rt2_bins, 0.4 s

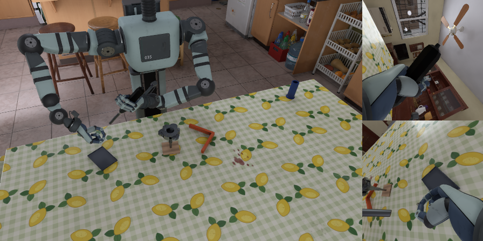R 362 -306 75, -11 96 -25, 68 -11 -72, 0, tips 15 34 89, 16 45 91, 5 38 53, -8 36 47. L 378 -214 273, -10 -75 66, -98 18 6, 0, tips 12 -47 98, 18 -44 104, 3 -42 103, -11 -42 103. Base. Camera 1211 -265 882, -69 25 -68, 34 94 1

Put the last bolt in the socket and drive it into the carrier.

0 126 128 132 131 82 132 255 128 128 128 128 128 128 128 128 128 128 128 128 128 128 128 128 128 128 255 128 128 128 128 128 128 128 128 128 128 128 128 128 128 128
